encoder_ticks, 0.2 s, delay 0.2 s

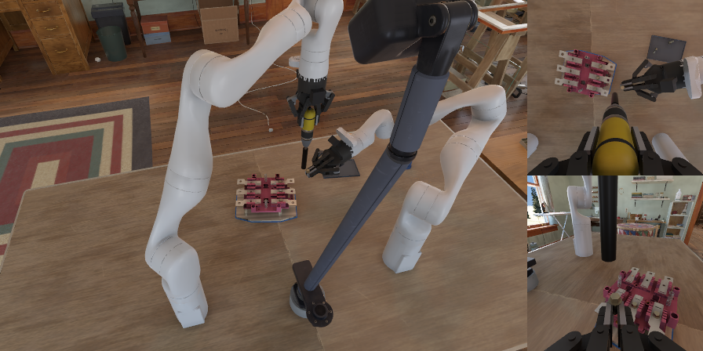R joints -54 78 -66 114 -5 45 113, 370 -142 155, -25 93 -28, 96 26 2, 5. L joints 52 30 -9 50 5 100 -59, 351 -99 398, 1 0 -100, 0 -100 0, 35. Camera -408 223 989, 68 -17 -71, -25 -97 -1
1435,2940,1302,3346,1993,2565,3337,5,2636,2387,1945,2622,2104,3182,1380,35

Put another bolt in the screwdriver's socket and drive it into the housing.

1448,2966,1296,3369,1980,2525,3338,4,2637,2383,1943,2655,2101,3154,1375,0
